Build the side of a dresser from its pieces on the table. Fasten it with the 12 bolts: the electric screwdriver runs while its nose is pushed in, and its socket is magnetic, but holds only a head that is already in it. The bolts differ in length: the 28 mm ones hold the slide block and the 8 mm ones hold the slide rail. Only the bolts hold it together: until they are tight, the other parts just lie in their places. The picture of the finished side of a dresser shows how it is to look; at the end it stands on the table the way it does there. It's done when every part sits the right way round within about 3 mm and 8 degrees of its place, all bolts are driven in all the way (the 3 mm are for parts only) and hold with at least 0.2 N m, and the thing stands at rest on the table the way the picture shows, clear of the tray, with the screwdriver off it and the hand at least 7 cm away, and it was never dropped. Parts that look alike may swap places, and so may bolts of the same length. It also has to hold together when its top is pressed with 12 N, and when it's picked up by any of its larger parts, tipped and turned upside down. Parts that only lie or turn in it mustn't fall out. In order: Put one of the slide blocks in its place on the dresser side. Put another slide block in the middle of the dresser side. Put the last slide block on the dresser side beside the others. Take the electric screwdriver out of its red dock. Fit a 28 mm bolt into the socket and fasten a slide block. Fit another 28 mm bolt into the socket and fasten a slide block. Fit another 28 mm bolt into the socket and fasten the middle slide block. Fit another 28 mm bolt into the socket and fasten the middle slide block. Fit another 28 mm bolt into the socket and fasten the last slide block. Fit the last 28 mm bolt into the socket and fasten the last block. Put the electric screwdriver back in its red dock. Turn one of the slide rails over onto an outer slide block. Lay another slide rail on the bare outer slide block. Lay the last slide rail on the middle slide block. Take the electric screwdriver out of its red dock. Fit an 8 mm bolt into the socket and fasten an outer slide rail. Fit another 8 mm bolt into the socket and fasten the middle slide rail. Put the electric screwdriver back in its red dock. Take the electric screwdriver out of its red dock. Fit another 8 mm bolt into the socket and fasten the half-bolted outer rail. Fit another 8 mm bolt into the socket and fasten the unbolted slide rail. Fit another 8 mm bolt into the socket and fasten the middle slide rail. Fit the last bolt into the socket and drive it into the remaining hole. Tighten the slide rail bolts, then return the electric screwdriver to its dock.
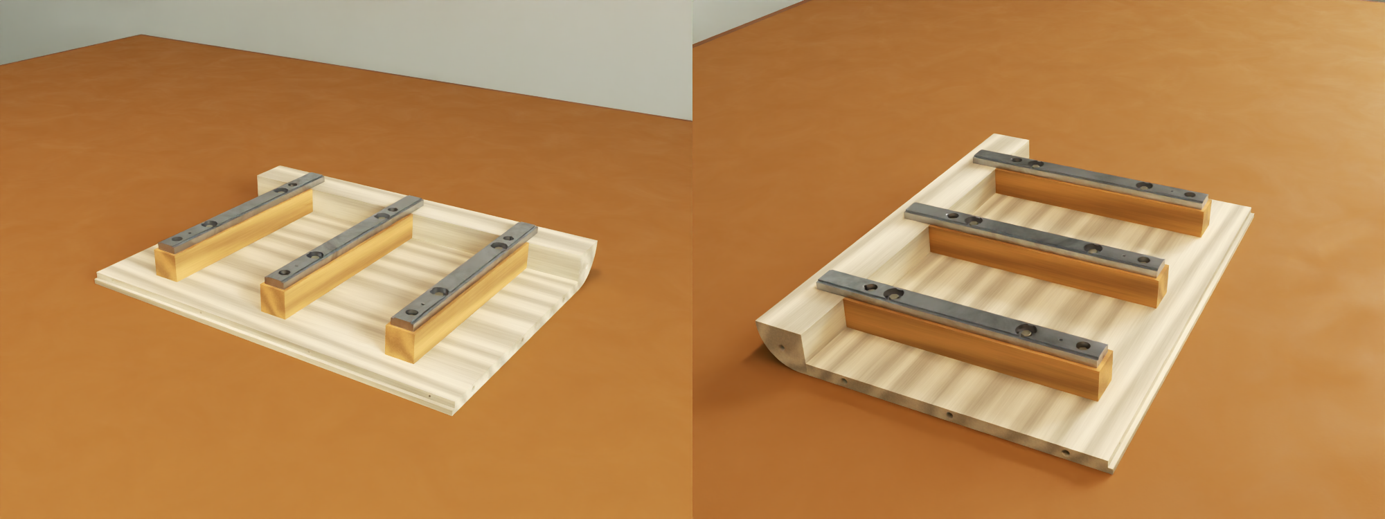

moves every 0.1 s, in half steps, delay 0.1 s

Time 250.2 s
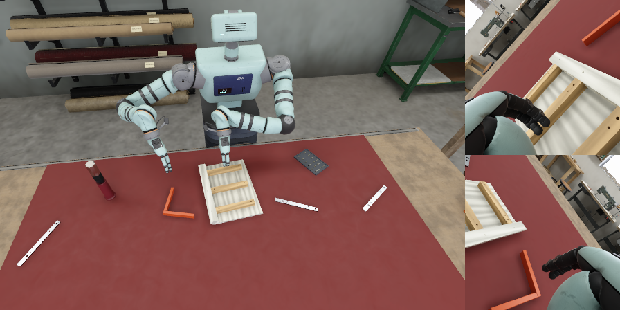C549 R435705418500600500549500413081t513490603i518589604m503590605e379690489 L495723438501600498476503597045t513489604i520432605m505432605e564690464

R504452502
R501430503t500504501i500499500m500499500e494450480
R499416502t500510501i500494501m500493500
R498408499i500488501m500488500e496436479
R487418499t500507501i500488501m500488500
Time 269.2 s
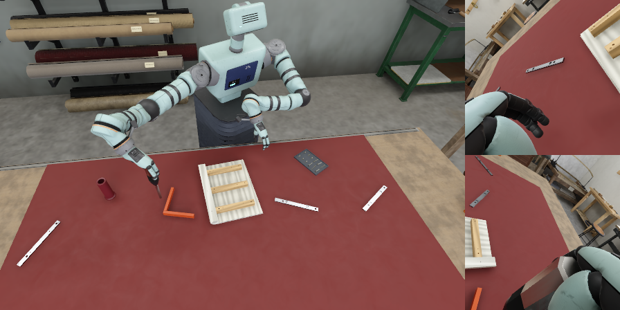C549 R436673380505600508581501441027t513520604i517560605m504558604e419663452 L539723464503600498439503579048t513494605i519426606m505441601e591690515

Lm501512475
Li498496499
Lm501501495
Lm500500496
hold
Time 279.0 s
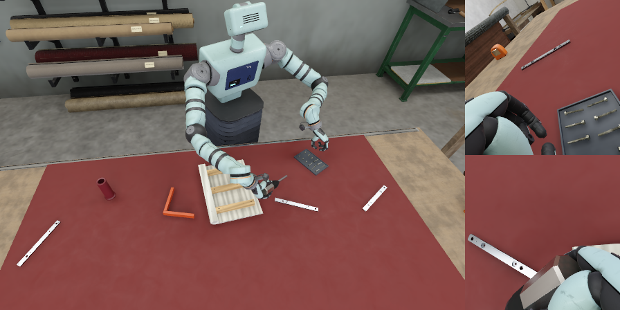C549 R544719398569538561498585448027t513520604i518560605m504559605e466686443 L612733464492598481414503550002t515472591i515450592m505464563e624697555

hold
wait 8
Rt504521493
hold
hold
hold
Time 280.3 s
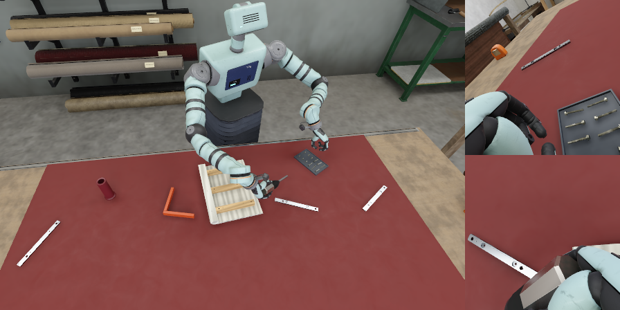C549 R544719398569538561498585448027t514520604i518560605m503559605e466686443 L612733464492598481414503550002t515472591i515450592m505464563e624697555

hold
hold
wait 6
Rt502521493
hold
hold
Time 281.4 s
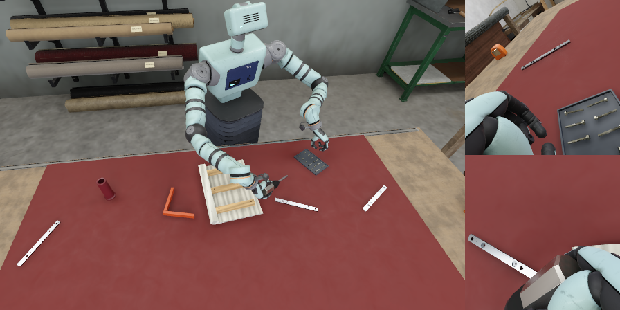C549 R544719398569538561498585448027t513520604i518560605m503559605e466686443 L612733464492598481414503550002t515472591i515450592m505464563e624697555

hold
hold
Rt504521493
hold
hold
hold
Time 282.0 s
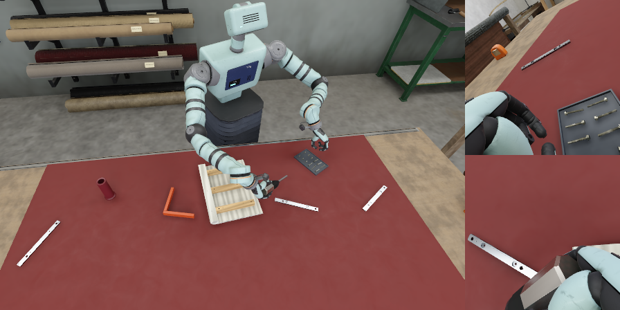C549 R544719398569538561498585448027t513521604i518560605m503559605e466686443 L612733464492598481414503550002t515472591i515450592m505464563e624697555

hold
Rt504521494
hold
hold
hold
hold
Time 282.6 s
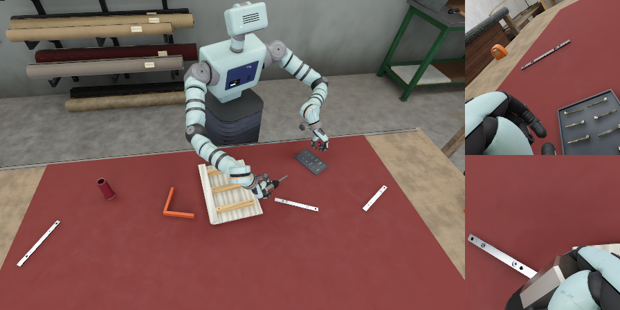C549 R544719398569538561498585448027t513520604i518560605m503559605e466686443 L612733464492598481414503550002t515472591i515450592m505464563e624697555

L498500499
L498506495
L497518488500502500500
L496528480
L495532478
L495534478
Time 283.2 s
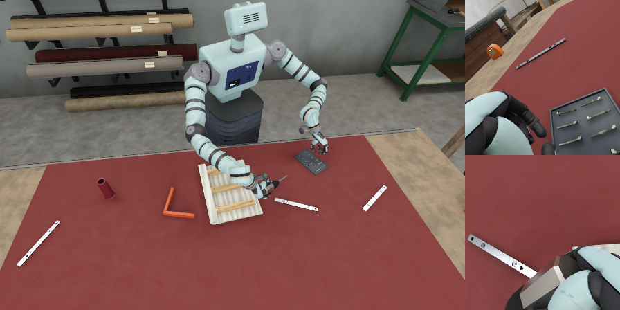C549 R544719398569538561498585448027t513520604i518560605m503559605e466686443 L612738461492598482414502551002t515472591i515450592m505464563e622699553

L497530483498500499500
L498524490
L499518497
L500512500
L501506503
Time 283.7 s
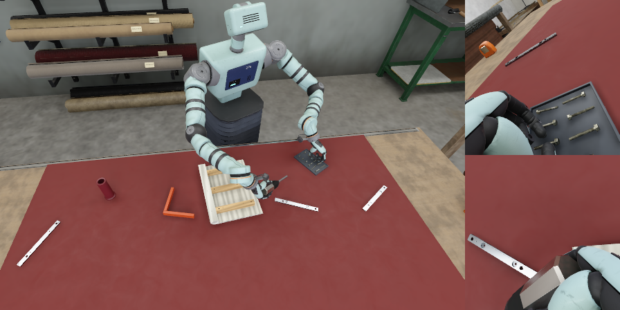C549 R544719398569538561498585448027t513520604i518560605m503559605e466686443 L611746457492598481414503551002t515472591i515450592m505464563e618702549

L498504504
hold
hold
Lt499499500i500501499
Rt503521493 Lt500494498i501506497m500500498
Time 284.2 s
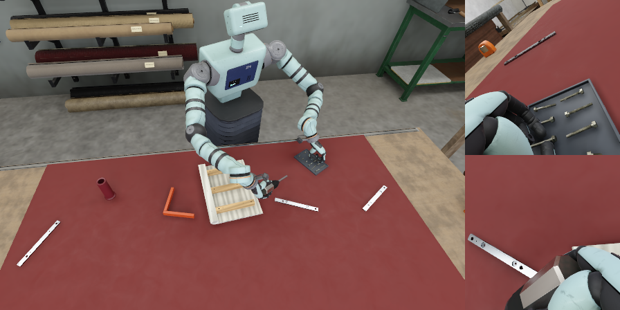C549 R544719398569538561499585448027t513520604i518560605m503559605e466686443 L611747457492598481414503551001t515471590i515450592m505464563e618703549

Lt501490496i502510495m500500497
Lt501488494i502511494
Lt501490495m500500497
Lt502486491i502513491m500500497
hold
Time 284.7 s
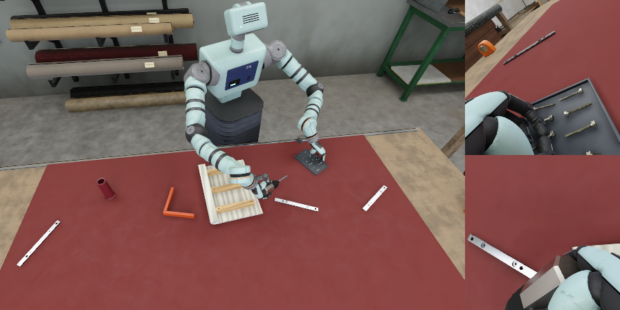C549 R544719398569538561498585448027t513521604i518560605m503559605e466686443 L611748457492598481414503551000t516466588i518455589m505464559e618703549

Ri499479493 Lt502485491i501515491m500500497
Lt503485491
Lm500500497
Li503514490
L499498502m500499498
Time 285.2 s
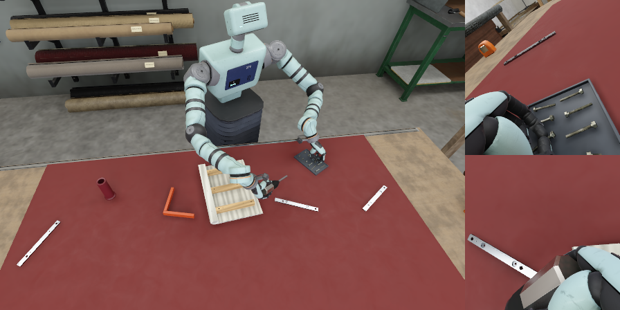C549 R544719398569538561498585448027t513520604i517560605m503559605e466686443 L611747457492598481414503551000t515465589i516455590m505464555e618703549

hold
hold
L498496504m500499499
hold
L499496502
L499496502
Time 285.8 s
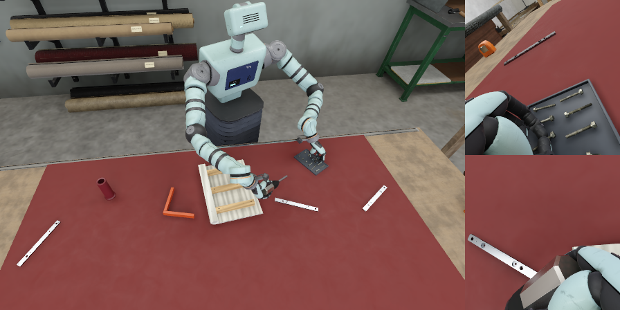C549 R544719398569538561498585448027t513520604i517560605m503559605e466686443 L611747457492598481414503551000t515465589i516455590m505462552e618703549

L498494504
hold
Li503515489
hold
L501494503
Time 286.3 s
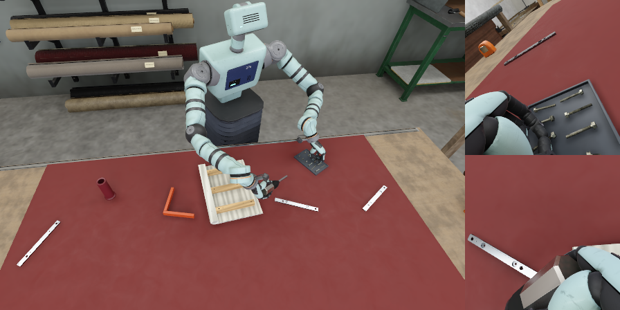C549 R544719398569538561498585448027t513520604i517560605m503559605e466686443 L611747457492598481414503551000t515465589i516455591m505462552e618703549

hold
L498494504
L498494504
L499492502
L499488502
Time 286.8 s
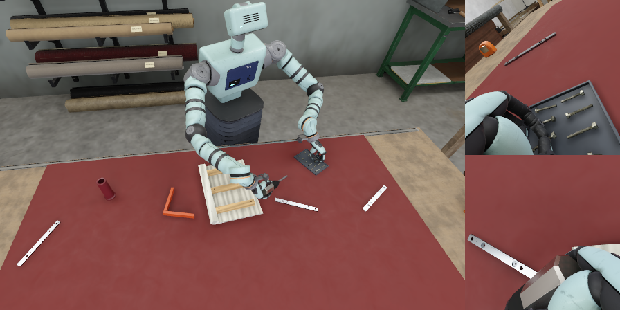C549 R544719398569538561498585448027t513520604i517560605m503559605e466686443 L611746457492598481414503551000t515465589i516455591m505462552e618702549

L499484502
L499484502
L499484502
hold
hold
